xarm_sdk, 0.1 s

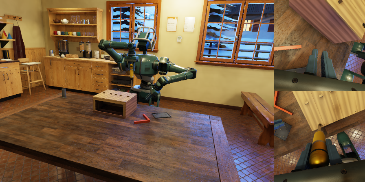R 330 -26 1130, 1 4 -100, -21 -98 -4, 31. L 425 158 915, -10 -59 -80, -89 -31 34, 10. Base. Camera 1799 502 1369, -92 -29 -27, -32 95 5
right.set_servo_cartesian([330.1, -25.8, 1129.8, -177.5, 0.1, -12.3])
right.set_gripper_position(240)
left.set_servo_cartesian([425.2, 158.0, 915.5, 157.0, -29.7, -59.0])
left.set_gripper_position(79)
base.move(0.0, 0.0, 0.0)

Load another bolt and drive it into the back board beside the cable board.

right.set_servo_cartesian([320.3, -28.5, 1117.8, -179.6, 0.1, -12.3])
right.set_gripper_position(2)
left.set_servo_cartesian([415.7, 187.8, 892.5, 156.9, -16.7, -43.9])
base.move(0.0, -0.1, 0.0)
